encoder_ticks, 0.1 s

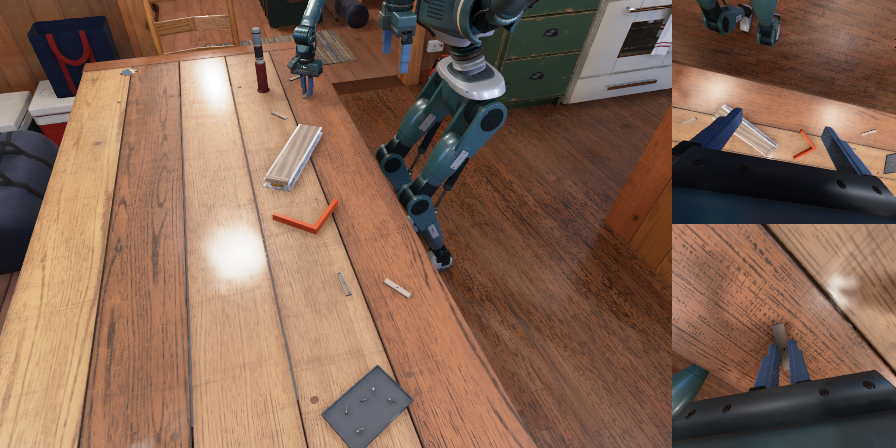R joints 89 38 -124 89 -91 55 -5, 469 -227 13, -1 0 -100, 83 -56 -1, 14. L joints -16 122 32 123 -58 84 -135, 340 286 342, 0 0 -100, 0 100 0, 110. Torso joints 395. Base. Camera 770 1315 822, -18 -70 -69, -97 26 0
3056,2484,637,3065,1017,2678,1996,14,1861,3435,2418,3449,1393,3000,511,110,395,0,0,2048

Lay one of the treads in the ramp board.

3063,2487,638,3071,1019,2683,1997,9,1862,3434,2418,3449,1393,3000,511,110,395,0,0,2048
